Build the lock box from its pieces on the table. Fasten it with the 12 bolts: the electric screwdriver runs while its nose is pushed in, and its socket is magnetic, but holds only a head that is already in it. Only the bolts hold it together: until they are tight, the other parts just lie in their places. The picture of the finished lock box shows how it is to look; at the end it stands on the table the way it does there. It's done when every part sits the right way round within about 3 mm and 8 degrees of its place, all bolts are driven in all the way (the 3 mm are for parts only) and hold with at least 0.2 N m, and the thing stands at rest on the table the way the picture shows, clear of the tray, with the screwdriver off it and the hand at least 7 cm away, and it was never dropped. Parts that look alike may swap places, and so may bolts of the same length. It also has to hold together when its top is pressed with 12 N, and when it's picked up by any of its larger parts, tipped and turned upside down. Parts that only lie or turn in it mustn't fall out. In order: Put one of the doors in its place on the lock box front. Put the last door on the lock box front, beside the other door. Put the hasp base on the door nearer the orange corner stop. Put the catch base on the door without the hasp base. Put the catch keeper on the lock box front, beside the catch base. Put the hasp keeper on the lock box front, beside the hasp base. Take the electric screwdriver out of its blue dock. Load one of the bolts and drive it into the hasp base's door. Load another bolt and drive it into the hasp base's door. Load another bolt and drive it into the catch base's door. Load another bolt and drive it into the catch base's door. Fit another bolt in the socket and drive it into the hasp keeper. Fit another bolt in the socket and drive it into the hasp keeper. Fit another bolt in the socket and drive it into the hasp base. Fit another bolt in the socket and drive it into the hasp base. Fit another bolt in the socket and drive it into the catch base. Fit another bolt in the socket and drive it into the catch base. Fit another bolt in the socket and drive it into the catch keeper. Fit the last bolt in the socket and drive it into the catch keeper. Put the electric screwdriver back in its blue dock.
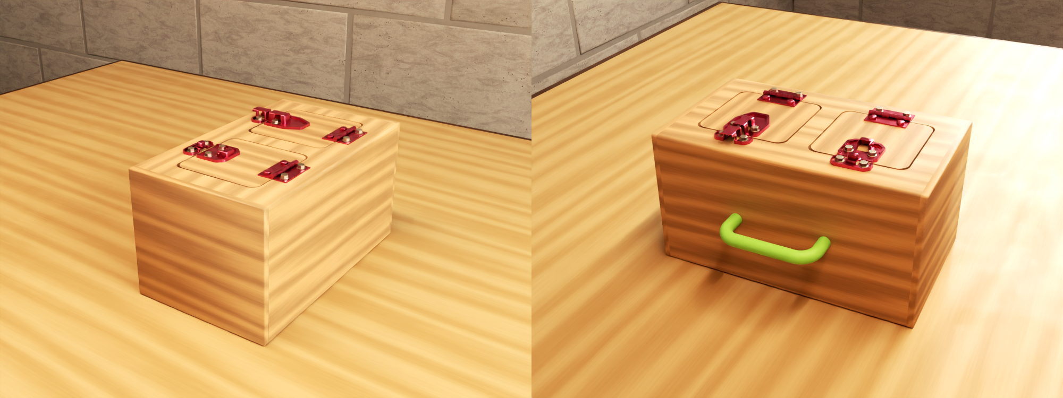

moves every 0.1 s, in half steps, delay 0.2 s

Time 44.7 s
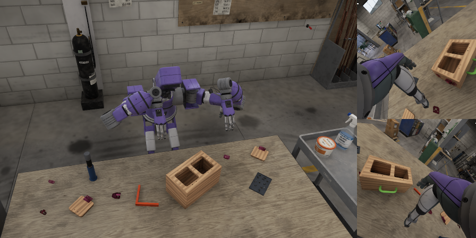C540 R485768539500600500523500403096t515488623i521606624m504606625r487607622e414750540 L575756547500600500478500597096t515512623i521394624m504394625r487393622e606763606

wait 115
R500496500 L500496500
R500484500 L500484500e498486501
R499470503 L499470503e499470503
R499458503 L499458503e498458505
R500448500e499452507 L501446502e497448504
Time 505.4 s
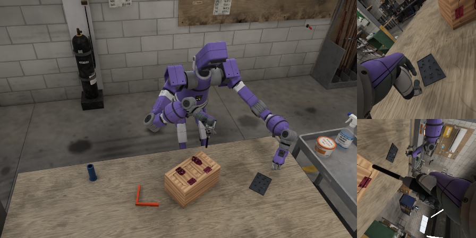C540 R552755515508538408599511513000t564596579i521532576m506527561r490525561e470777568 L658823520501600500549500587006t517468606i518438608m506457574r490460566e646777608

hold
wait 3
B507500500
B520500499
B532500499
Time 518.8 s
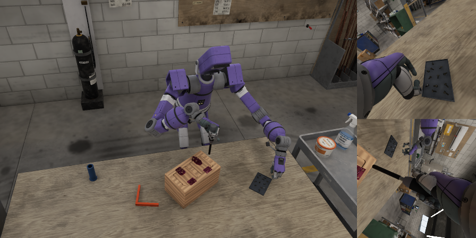C540 R555755502507538408599511513000t564596579i521532577m506527561r489525562e474777555 L653830510488599500502500600006t517468606i518438608m506457574r490460566e649791607

L481518511498464510500
L482518508498464510500
L483520510498464510500
L481518511497466508500
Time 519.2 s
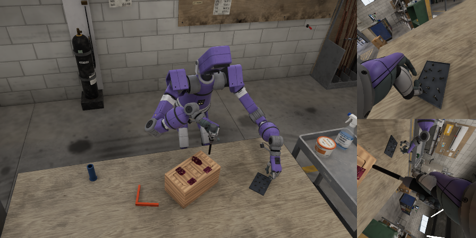C540 R555755502507538408599511513000t564596579i521532577m506527561r489525562e474777555 L649834512481598494474501597006t517468606i518438608m506457574r490460566e646797613

L483516510497470508500
L486514509498474505500
L489510505497482504500
L495506503499490503500
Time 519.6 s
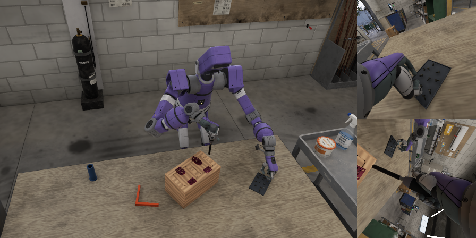C540 R555755502507538408599511512000t564596579i521532577m506527561r489525562e474777555 L645838514478597487453501588006t517468606i518438608m506457574r490460566e641803617

L496504502501494502500
L498502501500498500500
L500500500
hold
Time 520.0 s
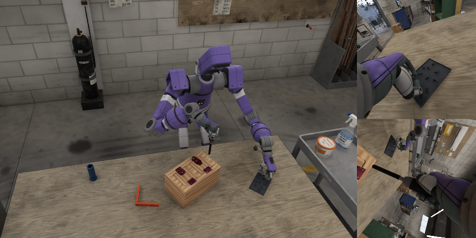C540 R555755502507538408599511512000t564596579i521532577m506527561r489525562e474777555 L644839514477596485448501585006t517468606i518438608m506457574r490460566e640805618

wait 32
L497502499
L494506496
L489512490
L484520485
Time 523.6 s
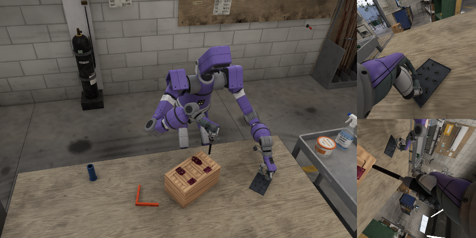C540 R555755502507538408599511512000t564596579i521532577m506527561r489525562e474777555 L644839514477596485448501586006t517468606i518438608m506457574r490460566e639805617

L483524482
L483526483500502500500
L490522489
L493518494
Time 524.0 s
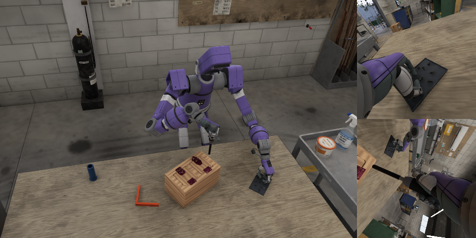C540 R555755502507538408599511512000t564596579i521532577m506527561r489525562e474777555 L641844511477596485449501586006t517468606i518438608m506457574r490460566e636805614

L497512499
L500508500
L500506500
L500502500
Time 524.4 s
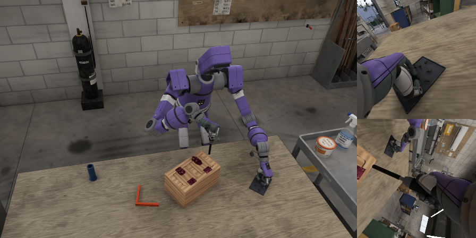C540 R555755502507538408599511512000t564596579i521532577m506527561r489525562e474777555 L640847510477596485449501586006t517468606i518438608m506457574r490460566e635806614

hold
hold
hold
hold
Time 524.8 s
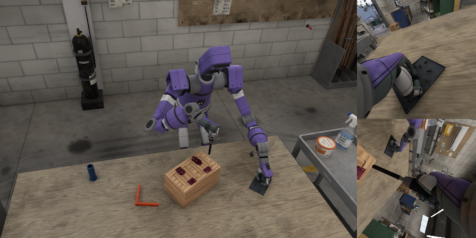C540 R555755502507538408599511512000t564596579i521532577m506527561r489525562e474777555 L640847510477596485449501586006t517468606i518438608m506457574r490460566e635806614

hold
L500502500
L500504500
hold
L500504500
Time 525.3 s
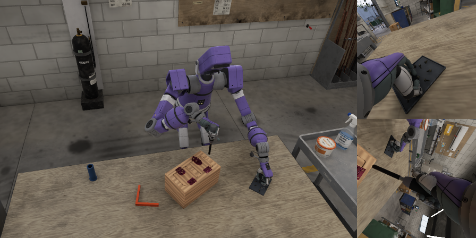C540 R555755502507538408599511512000t564596579i521532577m506527561r489525562e474777555 L640848510477596485449501586006t517468606i518438608m506457574r490460566e635806613

hold
Lt500500501
L500504500
Li499499500
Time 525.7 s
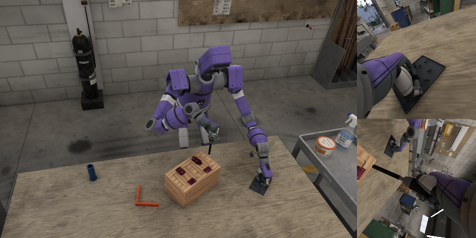C540 R555755502507538408599511512000t564596579i521532577m506527561r489525562e474777555 L640848510477596485449501586006t518468606i518438608m506457574r490460566e635806613

Lt500501501
hold
Le491506500
hold
L498504501
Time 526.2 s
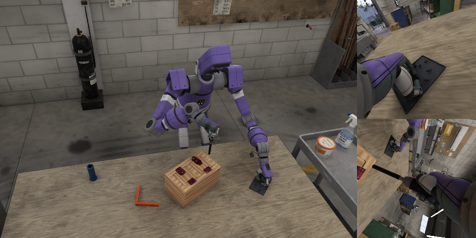C540 R555755502507538408599511512000t564596579i521532577m506527561r489525562e474778555 L640848510477596485449501586007t518468606i518437608m506457574r490460566e634806613

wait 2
Lt500500501i500501499
Lt500497499i501503498m500500499r500500499
Lt500496498i501505498m500500497r500500497
hold
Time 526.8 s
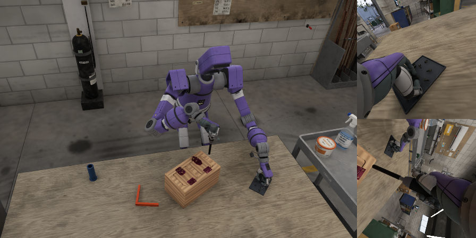C540 R555754502507538408599511512000t564596579i521532577m506527561r489525562e474778555 L640848510477596485449501586006t518468606i518438607m506457574r490460566e634806613

L500500500t500497499m500500497r500500497
Lt500498500m500500497r500500497
Li500501500m500500497
Lt500499500i500501500m500500497r500500497
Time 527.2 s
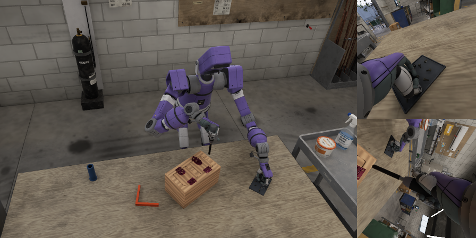C540 R555755502507538408599511512000t564596579i521532577m506527561r489525562e474778555 L640848510477596485449501586000t518464604i519442606m506457570r490460562e634807613

Lt500498500i500502500m500500497r500499497
Lt500503502i500497502m500500506r500500506
Lt500502502i500498502
Li500499502r500501506
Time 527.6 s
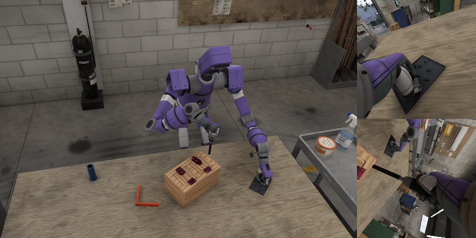C540 R555755502507538408599511512000t564596579i521532577m506527561r489525562e474778555 L640848510477596485449501586000t518463605i519443606m506457568r490459560e634807613

L500502500t500499501i500502501r500500502
Lt500499500i500502499
Lt500496498i500504498m500500497r500499498
Lt500496498r500500497
Lm500500497r500500497
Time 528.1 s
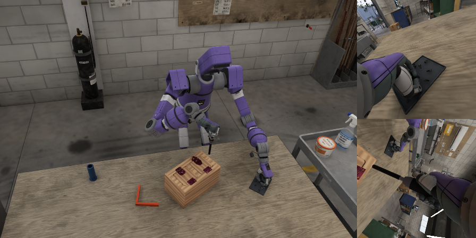C540 R555755502507538408599511512000t564596579i521532577m506527561r489525562e474778555 L640848510477596485449501586000t518463606i519443608m506457574r490460566e634806613

Lm500500497r500500497
Li500501500m500500497r500500497
Lt500498500i500502500m500500497r500500497
Lm500500497r500500497
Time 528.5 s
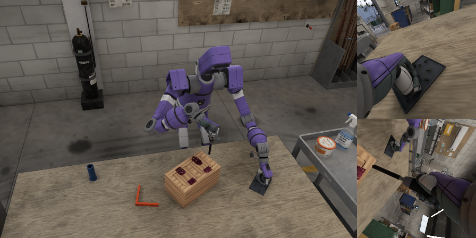C540 R555755502507538408599511512000t564596579i521532577m506527561r489525562e474778555 L640848510477596485449501586000t518460604i519445606m507457570r490460562e634807613

Lm500500497r500499497
Lt500497499i500503499m500500497
Lm500499498r500499498
Lm500499498r500499499
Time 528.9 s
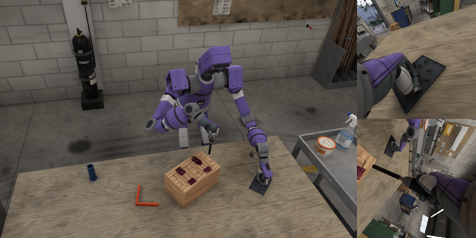C540 R555755502507538408599511512000t564596579i521532577m506527561r489525562e474778555 L640848510477596485449501586000t518460605i519445607m507456566r490459558e634807613

hold
Lr500499499
hold
hold
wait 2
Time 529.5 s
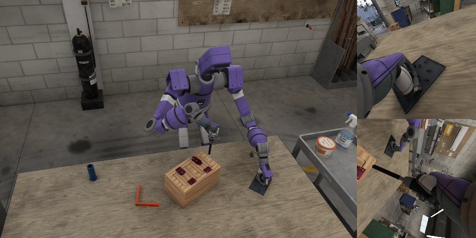C540 R555755502507538408599511512000t564596579i521532577m506527561r489525562e474778555 L640848510477596485449501586000t518460605i519445607m507455564r490457556e634807613

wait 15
Li501503498
hold
hold
R503502501 L500500500
R506506504504504500500 L500496500
R511516506509508500500 L502492504
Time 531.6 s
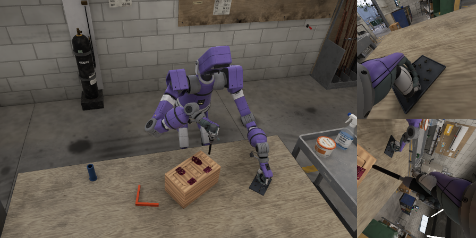C540 R555755502507538408599511512000t564596579i521532577m506527561r489525562e474778555 L640848510477596485449501586000t518460605i519445607m507455564r490457556e634807613

R518524509513514500500 L504486509500502500500
R525536515518520501500 L507484521500508500500
R531546519520524500500 L513486538498514501500
R536554521524526500500 L520492557498518501500
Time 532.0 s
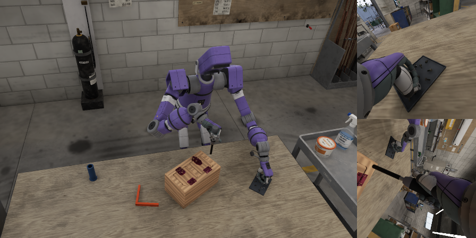C540 R558760504498546411599511504000t564596579i521532577m506527561r489525562e480779553 L640846512477596486451501587000t518460605i519445607m507455564r490457556e635806615

R538554520525526497500 L524498575500522500500
R540556519525528497500 L526502585499526498500
R538556520524528495500 L526504585498528501500i500503499
R538556520525528493500 L523508578498526501500
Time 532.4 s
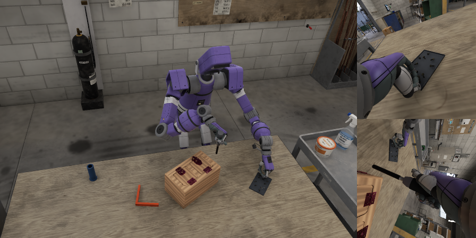C540 R565773508483561423598510486000t564596579i521532577m506527561r489525562e493784552 L645845527476596489465502594000t518460605i519445607m507455564r490457556e644805630

R535554519525528493500 L518510558500518500500
R535554519523528492500 L511512539501512502500
R535556519522528490500 L508512523501508502500t501497499
R535556519523528487500 L505510511
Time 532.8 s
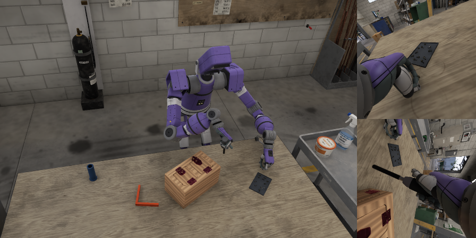C540 R573786513471575440594509466000t564596579i521532577m506527561r489525562e505789555 L649847540474596492480503598000t518460605i519446607m507456563r490457556e651802643

R535556519523528487500e527512510 L502508504
R534556517520526486500e513498499
R533556518519526484500e505494497 Lt500496498
R533556520520528482500e506496499
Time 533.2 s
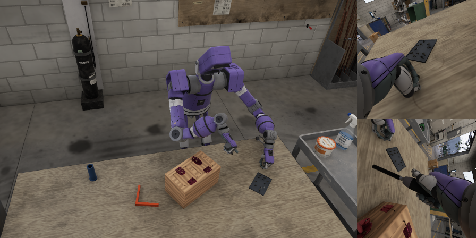C540 R580799518468585459586507449000t564596579i521532577m506527561r489525562e511792557 L650849542474596492481503598000t518460606i519446607m507456563r490457556e651801644

R533554518518528483500e507500501
R531556519518528483500
R529556520518526481500
R530556517515526480500
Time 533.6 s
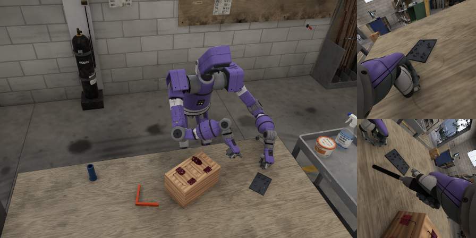C540 R588812523472594478573506432000t564596579i521532577m506527561r489525562e514793558 L649849542474596492481503598000t518459605i519446607m507456563r490457556e651801644

R531556519512528479500
R531556519512528479500
R529556520511526477500
R529558520511528477500e508530536
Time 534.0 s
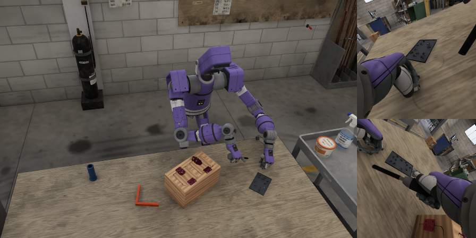C540 R595825527484598493559504419000t564596579i521532577m506527561r489525562e518800566 L649849542474596492481503598000t518459605i519446607m507456563r490457556e651801644

R532560521509528476500
R532558521507526477500
R526554519505524478500
R520548515504522480500
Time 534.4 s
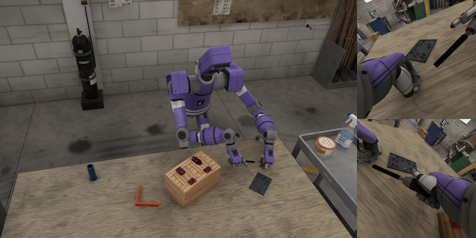C540 R602838532500600503541502409000t564596579i521532577m506527561r489525562e521807575 L649849542474596492481503598000t518459605i519446607m507456563r490457556e651801644

R514540511502516486500
R511530508500510491500
R507522506
R504512503501502497500
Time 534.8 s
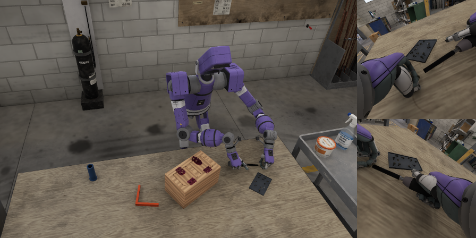C540 R606847534512599504530501404000t564596579i521532577m506527561r489525562e522811581 L649849542474596492481503598000t518459605i519446607m507456563r490457556e651801644

R500508500
R500502500499500498500
R500500500
hold
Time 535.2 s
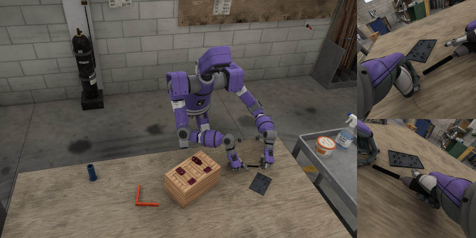C540 R607850535513599504529501404000t564596579i521532577m506527561r489525562e522811582 L649849542474596492481503598000t518459605i519446607m507456563r490457556e651801644

hold
hold
hold
L500502500
hold
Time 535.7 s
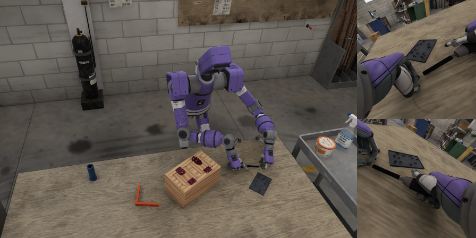C540 R606850535513599504529500404000t564596579i521532577m506527561r489525562e522811583 L649849542474596492481503598000t518459605i519446607m507456563r490457556e651801644

hold
hold
L500502500
hold
hold
